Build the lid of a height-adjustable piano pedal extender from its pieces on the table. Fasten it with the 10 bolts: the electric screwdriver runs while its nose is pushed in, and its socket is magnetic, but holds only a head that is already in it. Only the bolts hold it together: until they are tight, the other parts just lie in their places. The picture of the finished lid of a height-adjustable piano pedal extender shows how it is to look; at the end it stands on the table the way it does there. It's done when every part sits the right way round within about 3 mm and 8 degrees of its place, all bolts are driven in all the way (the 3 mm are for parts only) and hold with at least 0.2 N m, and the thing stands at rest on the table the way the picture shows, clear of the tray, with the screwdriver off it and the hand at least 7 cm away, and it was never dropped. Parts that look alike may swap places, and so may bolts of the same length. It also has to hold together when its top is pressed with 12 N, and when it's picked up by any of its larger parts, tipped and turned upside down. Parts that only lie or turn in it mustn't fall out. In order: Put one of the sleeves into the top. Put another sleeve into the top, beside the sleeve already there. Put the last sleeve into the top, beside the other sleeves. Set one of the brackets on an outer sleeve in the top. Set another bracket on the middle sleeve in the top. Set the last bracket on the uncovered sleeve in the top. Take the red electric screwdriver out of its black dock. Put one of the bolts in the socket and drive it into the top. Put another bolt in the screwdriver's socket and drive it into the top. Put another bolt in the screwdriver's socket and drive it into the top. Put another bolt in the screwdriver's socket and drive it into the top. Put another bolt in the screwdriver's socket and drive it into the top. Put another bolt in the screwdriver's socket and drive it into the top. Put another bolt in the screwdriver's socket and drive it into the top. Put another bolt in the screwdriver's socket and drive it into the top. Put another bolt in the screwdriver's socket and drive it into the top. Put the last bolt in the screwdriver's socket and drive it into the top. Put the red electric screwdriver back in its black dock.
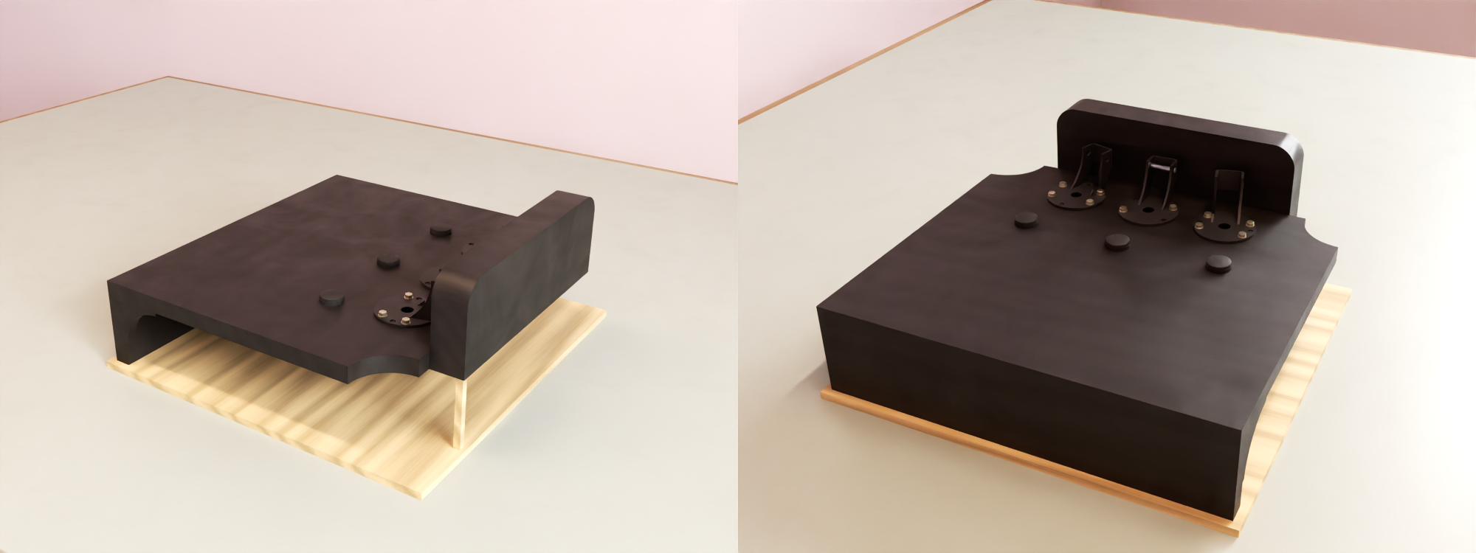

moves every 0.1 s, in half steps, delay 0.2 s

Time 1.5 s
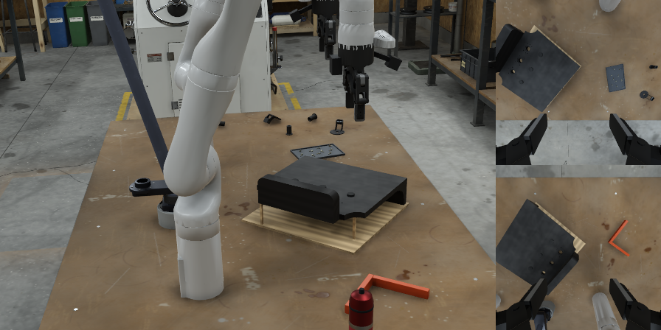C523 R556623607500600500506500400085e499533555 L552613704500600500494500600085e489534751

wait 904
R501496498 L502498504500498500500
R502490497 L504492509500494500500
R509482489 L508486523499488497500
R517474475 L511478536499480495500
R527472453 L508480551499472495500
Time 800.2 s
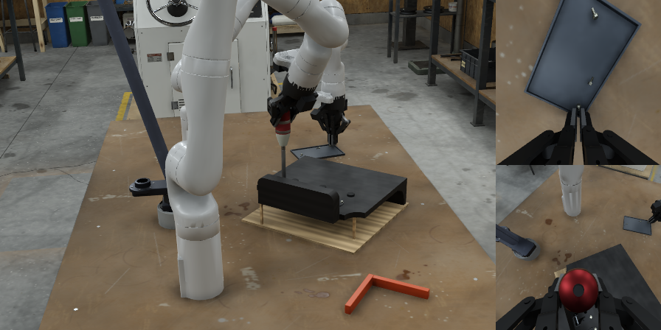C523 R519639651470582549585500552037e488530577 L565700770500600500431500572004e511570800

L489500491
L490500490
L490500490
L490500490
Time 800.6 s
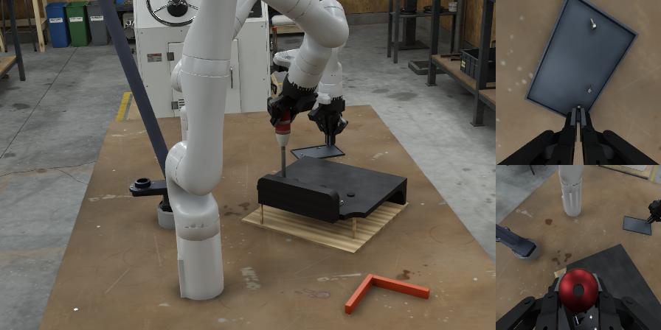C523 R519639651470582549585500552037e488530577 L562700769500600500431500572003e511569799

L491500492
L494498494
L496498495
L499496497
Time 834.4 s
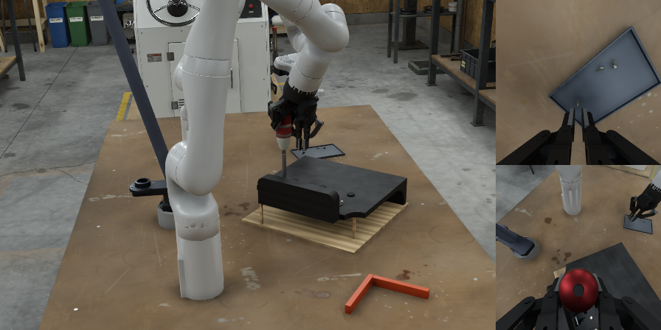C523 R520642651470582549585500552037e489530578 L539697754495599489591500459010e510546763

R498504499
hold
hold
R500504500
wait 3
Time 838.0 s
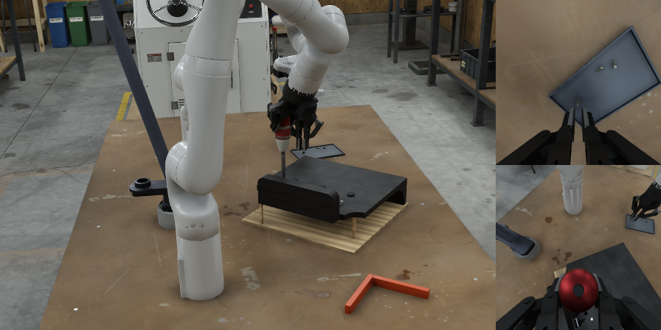C523 R519643651469582549585500553037e490531579 L539697754495599489591500459010e510546763

R499508497
R500508500
R500510500
hold
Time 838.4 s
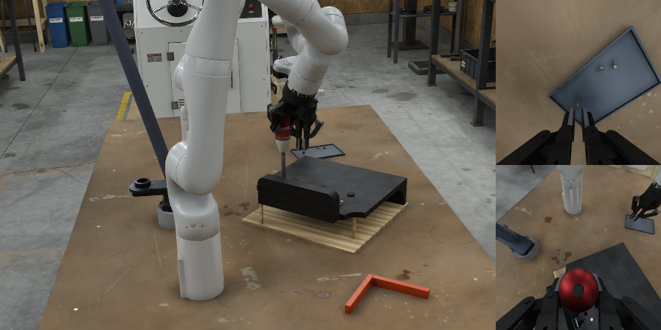C523 R519643651470582549585500553037e490531579 L539697754495599489591500459010e510546763

R498508499
hold
hold
hold
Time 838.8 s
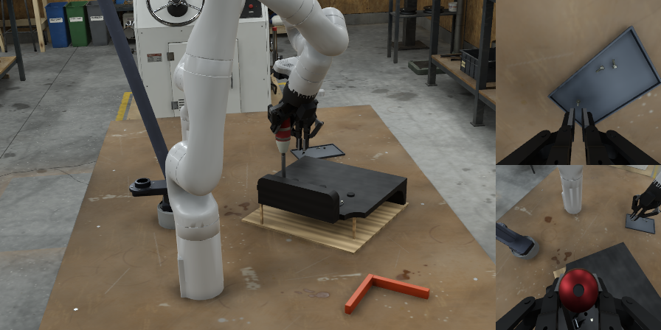C523 R519644651469582549585500553037e490531579 L539697754495599489591500459010e510546763

hold
hold
hold
R499506497
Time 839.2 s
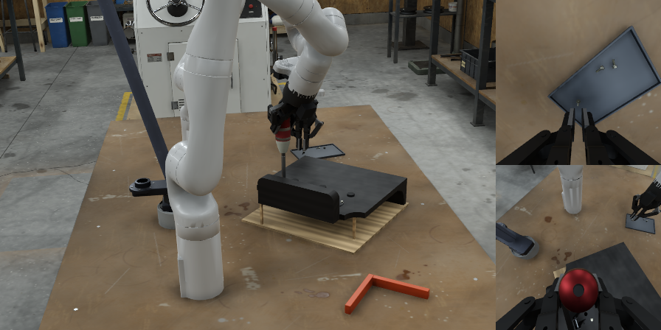C523 R519644651469582549585500553037e490531579 L539697754495599489591500459010e510546763

hold
R499508497
R500508500
hold
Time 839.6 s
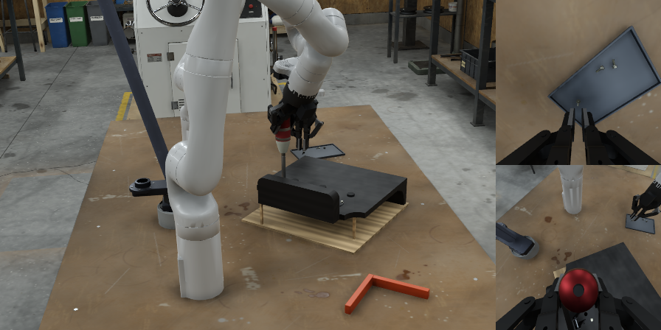C523 R519644651469581549585500553037e491531579 L539697754495599489591500459010e510546763

hold
hold
R498508499
hold
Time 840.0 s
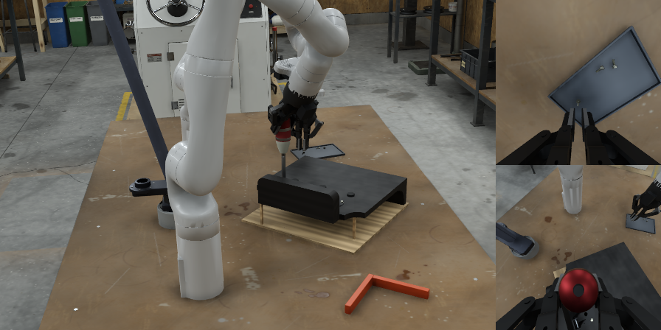C523 R519644651469582549585500553037e491531579 L539697754495599489591500459010e510546763

hold
hold
hold
R499506502
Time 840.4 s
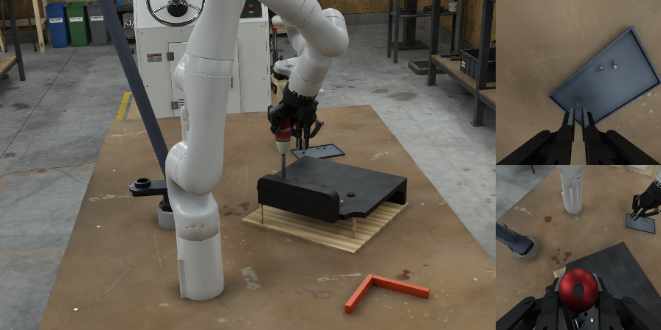C523 R519644651469582549585500553037e491531579 L539697754495599489591500459010e510546763

R499508502
hold
R498508499
R498508499
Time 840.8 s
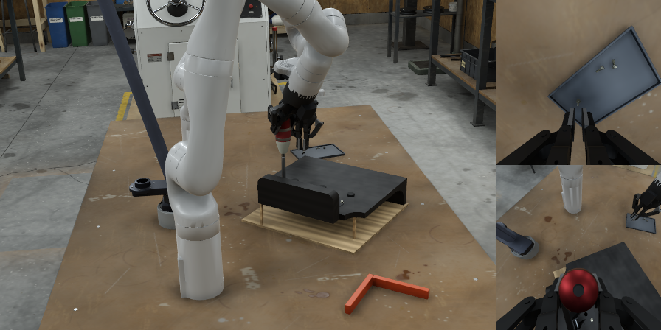C523 R519644651469582549585500553037e491531579 L539697754495599489591500459010e510546763

hold
hold
hold
hold
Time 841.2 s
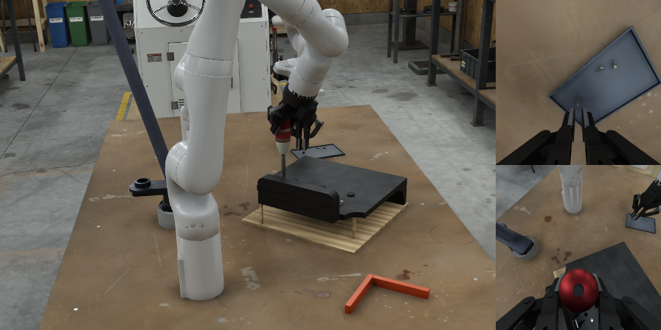C523 R519645651469582549585500553037e491531579 L539697754495599489591500459010e510546763

hold
hold
hold
hold
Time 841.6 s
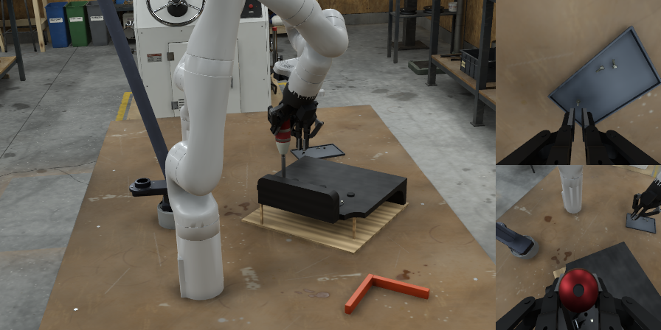C523 R519645651469582549585500553037e491531579 L539697754495599489591500459010e510546763

hold
hold
R498508499
R498508499500502500500
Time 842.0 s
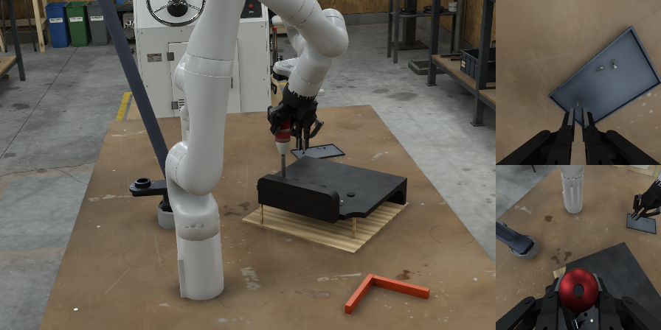C523 R519645651469582548584500554037e491531579 L539697754495599489591500459010e510546763

hold
hold
hold
hold
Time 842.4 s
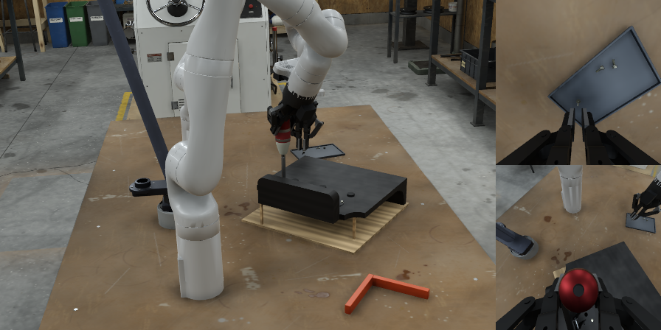C523 R519645651470582549585500552037e491531579 L539697754495599489591500459010e510546763

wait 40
R499508497
hold
hold
hold
hold
hold
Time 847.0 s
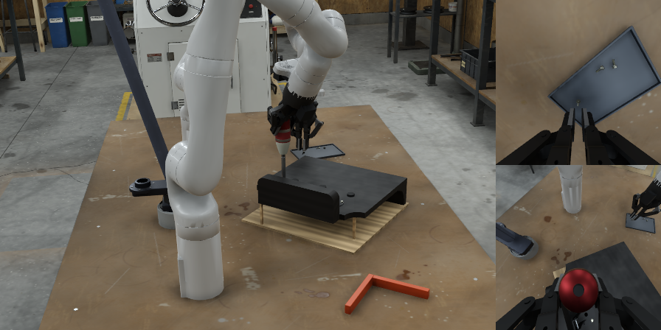C523 R519645651470582549585500553037e491531579 L539697754495599489591500459010e510546763

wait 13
R498506499 L498502499500502500500
R498504499 L498504499500504500500
R498502499 L498508499500506500500
R499498497 L499510497500508500500
R499494497 L498510499500508500500
